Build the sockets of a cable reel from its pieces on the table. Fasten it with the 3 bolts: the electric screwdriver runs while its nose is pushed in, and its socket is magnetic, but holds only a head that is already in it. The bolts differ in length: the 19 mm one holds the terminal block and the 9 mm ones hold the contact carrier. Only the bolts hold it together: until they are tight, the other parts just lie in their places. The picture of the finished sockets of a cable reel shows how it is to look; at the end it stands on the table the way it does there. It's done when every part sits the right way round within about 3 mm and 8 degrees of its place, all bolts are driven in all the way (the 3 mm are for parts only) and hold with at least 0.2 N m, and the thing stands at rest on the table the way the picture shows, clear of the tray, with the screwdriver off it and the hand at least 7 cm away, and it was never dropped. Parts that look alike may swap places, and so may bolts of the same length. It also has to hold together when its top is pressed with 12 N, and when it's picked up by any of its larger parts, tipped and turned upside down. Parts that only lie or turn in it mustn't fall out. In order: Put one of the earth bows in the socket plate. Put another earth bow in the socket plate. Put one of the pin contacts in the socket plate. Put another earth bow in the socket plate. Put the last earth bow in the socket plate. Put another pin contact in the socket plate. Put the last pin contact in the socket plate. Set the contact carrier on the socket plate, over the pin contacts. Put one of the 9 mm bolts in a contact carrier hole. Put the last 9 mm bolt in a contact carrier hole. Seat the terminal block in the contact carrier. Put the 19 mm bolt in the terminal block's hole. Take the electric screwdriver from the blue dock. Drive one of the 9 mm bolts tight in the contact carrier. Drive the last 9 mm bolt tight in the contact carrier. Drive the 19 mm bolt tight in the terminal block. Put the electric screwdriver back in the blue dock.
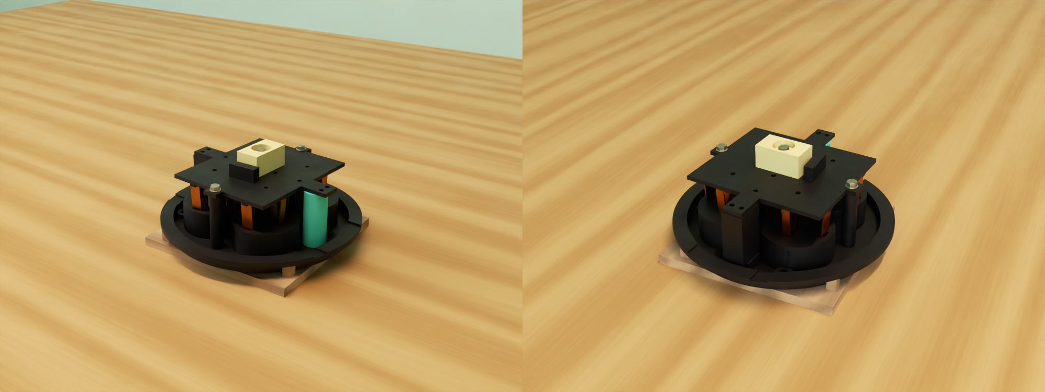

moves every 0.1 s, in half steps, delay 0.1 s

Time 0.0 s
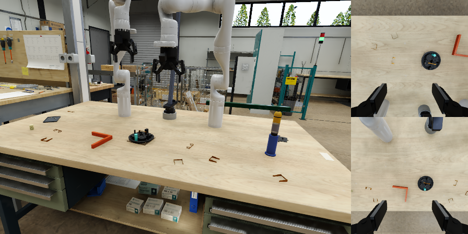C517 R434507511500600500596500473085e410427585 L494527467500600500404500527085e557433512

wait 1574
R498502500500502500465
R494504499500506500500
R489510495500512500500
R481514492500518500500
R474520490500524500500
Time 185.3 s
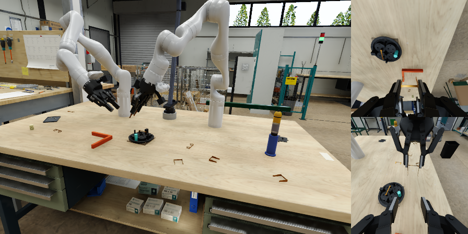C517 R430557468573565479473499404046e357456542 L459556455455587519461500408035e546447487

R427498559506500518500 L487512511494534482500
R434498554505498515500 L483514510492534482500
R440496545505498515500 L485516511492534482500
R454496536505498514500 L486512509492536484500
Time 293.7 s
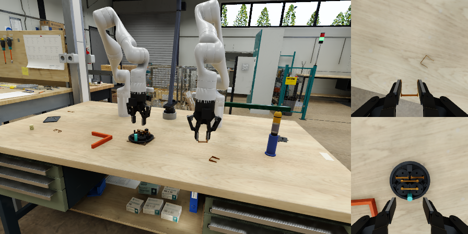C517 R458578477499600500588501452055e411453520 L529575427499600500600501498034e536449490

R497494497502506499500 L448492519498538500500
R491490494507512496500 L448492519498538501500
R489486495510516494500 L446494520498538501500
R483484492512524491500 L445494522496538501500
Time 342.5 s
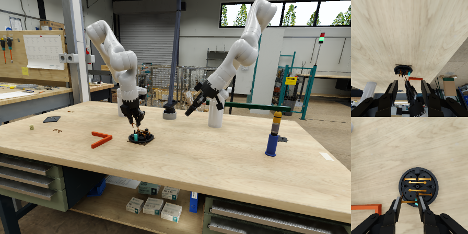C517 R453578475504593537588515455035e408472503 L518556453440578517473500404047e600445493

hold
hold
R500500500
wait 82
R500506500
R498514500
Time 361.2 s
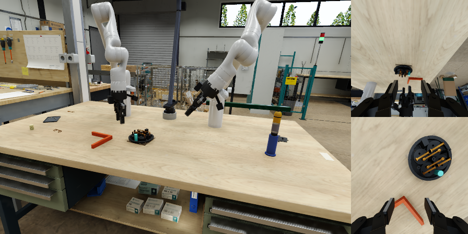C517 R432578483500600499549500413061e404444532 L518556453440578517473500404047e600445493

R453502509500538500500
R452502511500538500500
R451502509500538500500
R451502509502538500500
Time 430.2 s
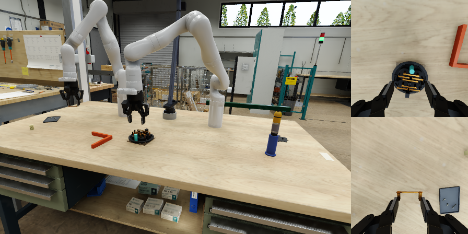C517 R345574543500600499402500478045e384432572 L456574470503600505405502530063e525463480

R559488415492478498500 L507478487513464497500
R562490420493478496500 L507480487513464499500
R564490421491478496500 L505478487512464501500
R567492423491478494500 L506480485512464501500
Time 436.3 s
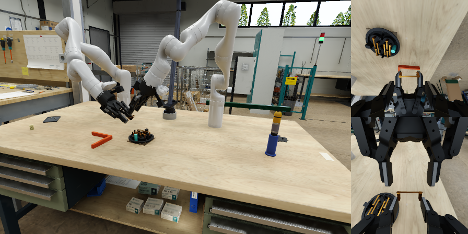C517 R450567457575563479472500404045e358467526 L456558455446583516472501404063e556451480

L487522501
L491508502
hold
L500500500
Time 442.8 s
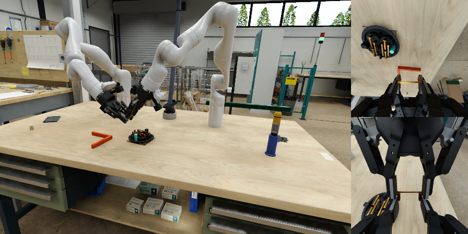C517 R449567457575563479472500404045e358467526 L453562455447583517472502404048e553453477

hold
hold
R496500499
R492494500
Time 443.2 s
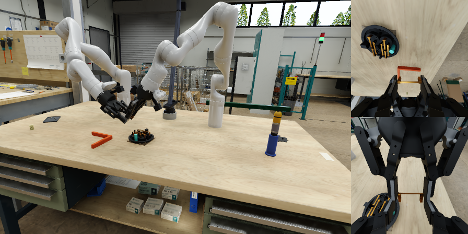C517 R450567457575563479473500404059e358467526 L453562455447583517472502404048e553453477

R485488503 L502500499
R472476506 L507494497
R458466513 L511484496
R443462524501500502500 L515476499499504498500
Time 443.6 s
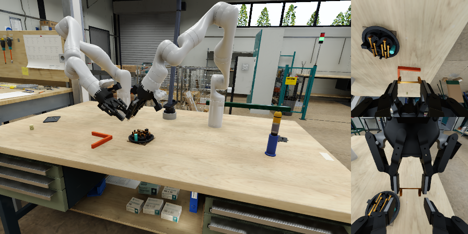C517 R446563458575563479473500404059e358465529 L454561455447583517473502404048e553453477

R432468537503500507500 L518478504499512496500
R424476550504500511500e506450563 L516490512497522493500
R423486558505500514500 L512504519498528491500
R424490560505500514500 L506514526496534489500
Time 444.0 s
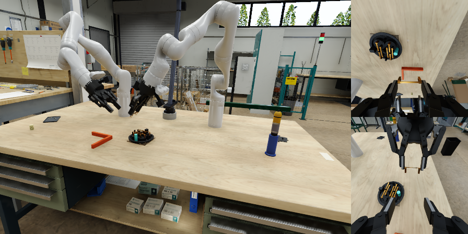C517 R431557466571568480473500404059e357457541 L458558456451585521462501407048e554452479

R426494563505498515500 L506516526495536488500
R429494555505498515500 L507516524495538488500
R437496549505498514500 L507516524492538490500
R450496539504500509500 L504514526492538490500
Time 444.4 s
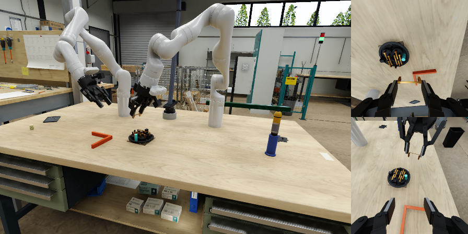C517 R416556478563575482473500404059e359448554 L459561461464589528440501420048e549455476

R462498530503500507500 L505516530492536490500
R475500521503498507500 L506516526490536491500
R485500513 L507514524489536493500
R494500507 L504512526490538491500
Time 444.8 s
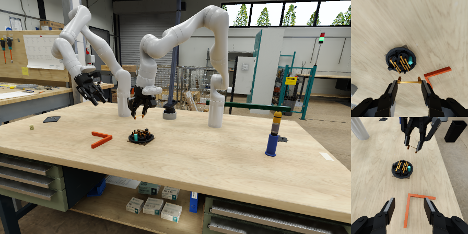C517 R409555484560579483473500404059e361444560 L460564467478593530421501439048e543457476

R498500501 L504512526490538491500
L504512526489536493500
L504514526489536495500
L506514526488536497500
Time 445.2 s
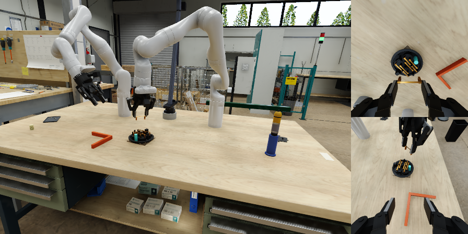C517 R408555485559579484473500404059e361444560 L461566472490596527407501462048e537458478

L506512528488538497500
L506512526486536497500
L504514526486536497500
L505514524488536499500
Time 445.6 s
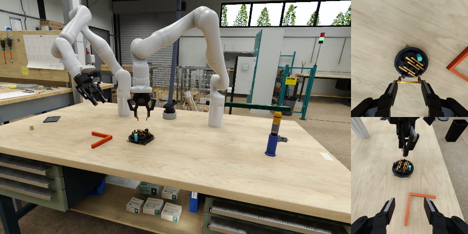C517 R408555485559579484473500404059e361444560 L462569478499598520401501488048e533457481

L505512524487538501500
L505512522487538501500
L503514523487536501500
L505516522487536501500
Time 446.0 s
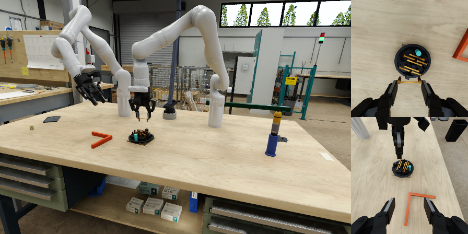C517 R408555485559579484473500404059e361444560 L463572482503599511401501516048e531456484

L504514526489536504500
L504516526489534504500
L503518521490530506500
L503528515493522504500
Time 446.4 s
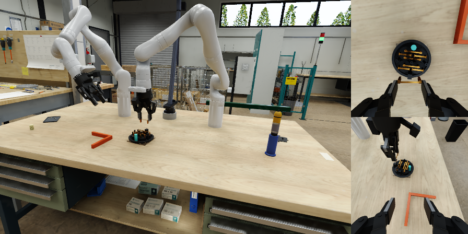C517 R408555485559579484473500404059e361444560 L464576487502600502408501540048e529454488

L503538507496512501500
L501536502498506500500
L500524500
hold
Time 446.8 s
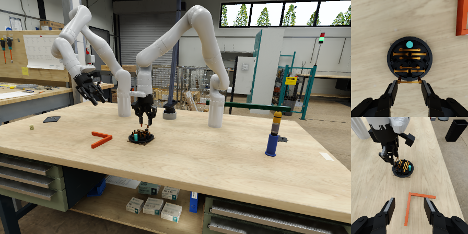C517 R408555485559579484473500404059e361444560 L464582489501600499412501548048e527455488

L502504500
hold
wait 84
L500502500
L500510498
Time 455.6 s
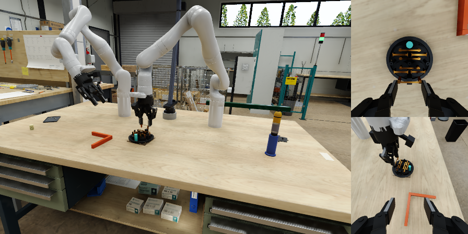C517 R408555485559579484473500404059e361444560 L464583489500600499412501548048e527455487

L499520498
L498526500
L498526501
L500520502
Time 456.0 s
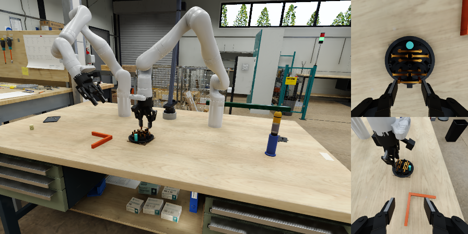C517 R408555485559579484473500404059e361444560 L464587488501600499412501548048e525457486

L500514500
L500506498500500500500
hold
hold
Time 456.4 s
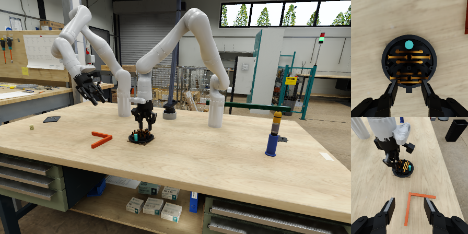C517 R408555485559579484473500404059e361444560 L464590489501600499412501548048e524459486

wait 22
L500500502
hold
L501498502
hold
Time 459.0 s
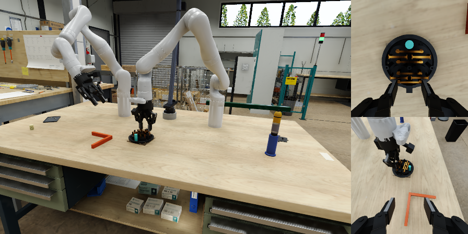C517 R408555485559579484473500404059e361444560 L464590489501600499412501548048e524459486

L500500500501500502500
hold
hold
hold
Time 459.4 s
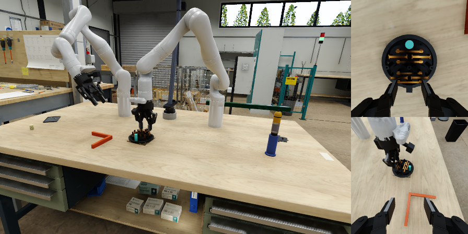C517 R408555485559579484473500404059e361444560 L464590489500600500412500548048e524458485

hold
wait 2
L500500500498500500500
L502504500
L502504500498500501500
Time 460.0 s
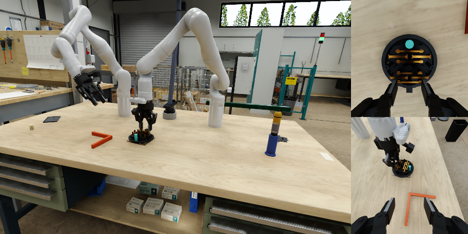C517 R408555485559579484473500404059e361444560 L464590489500600499412500548048e524458486

hold
hold
hold
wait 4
L498500500500500500515
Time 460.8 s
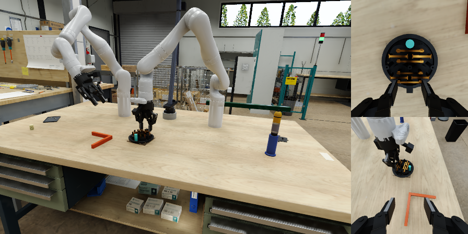C517 R408555485559579484473500404059e361444560 L465590489499600499412500548048e524458486

L500500500500500500506
hold
hold
hold
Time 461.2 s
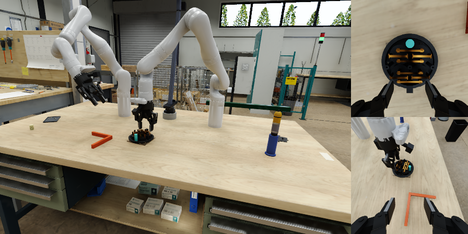C517 R408555485559579484473500404059e361444560 L465590489499600499412500548057e524458486

hold
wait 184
L500494500
L500484500
L499464498
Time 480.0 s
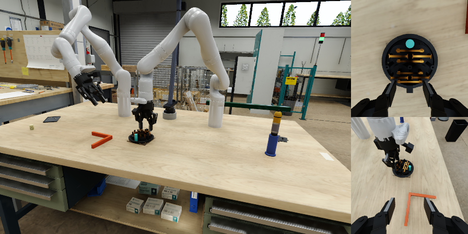C517 R408555485559579484473500404059e361444560 L465590489499600499412500548055e524458486

L502450499500498500479
L529448501502492499500
L561458502507486496500
L588476500509480496500
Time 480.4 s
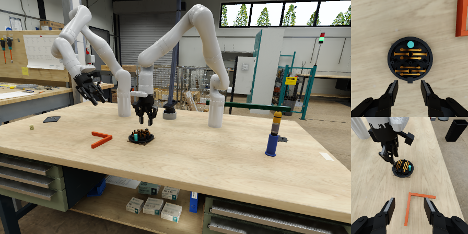C517 R408555485559579484473500404059e361444560 L466581489499600499411500546036e530453488

L598490505511478496500
L605502506512474495500
L603502506511474496500
L605502506513474497500
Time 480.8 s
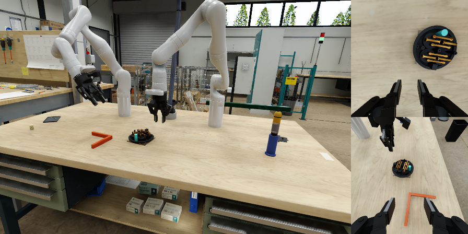C517 R408555485559579484473500404059e361444560 L486578489502600506405500531034e544446489

L606498504513474497500
L606498504513474499500e574478517
L603500506511474498500
L605500506511474498500
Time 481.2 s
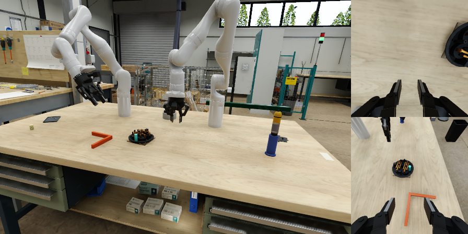C517 R408555485560579484473500404059e361444560 L508578491501599514401500513034e560442492

L603498506511474498500
L606500504510474500500
L604500504508476500500
L604500502506476499500
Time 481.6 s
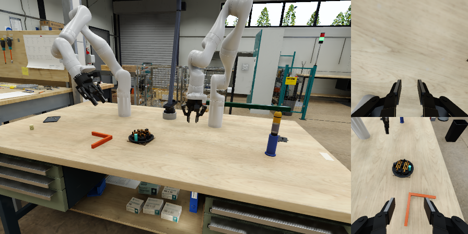C517 R408555485560579484473500404059e361444560 L530578492498598521400500493034e575438498

L603498500504474499500
L605500500504474501500
L606502502502474500500
L606502502500474498500
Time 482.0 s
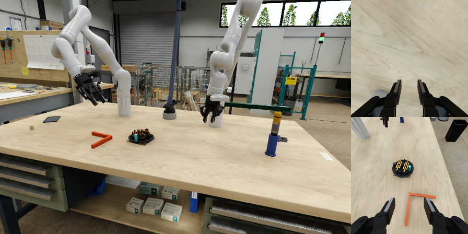C517 R408555485560579484473500404059e361444560 L552577492493597524403499475034e589436506

L604500504500474498500
L603498500499474498500
L605498500497474497500
L604500502497476497500
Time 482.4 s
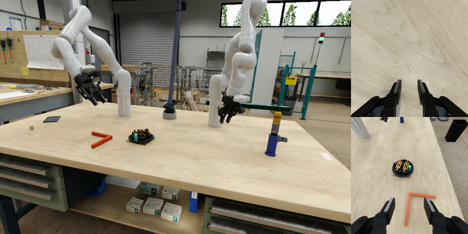C517 R408555485560579484473500404059e361444560 L574578493489597522410499457034e598434516

L602500504497476495500
L604502504495474495500
L606504504493474494500
L606502502492474492500
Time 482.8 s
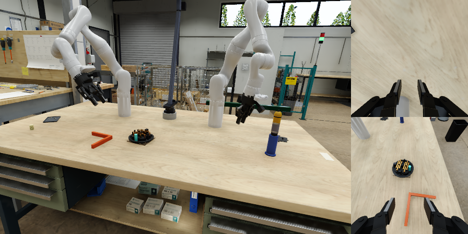C517 R408555485560579484473500404059e361444560 L595578493487598517419500442034e604434524

L605500500492474492500
L605500500492474490500
L605504500494474490500
L605502498494476490500
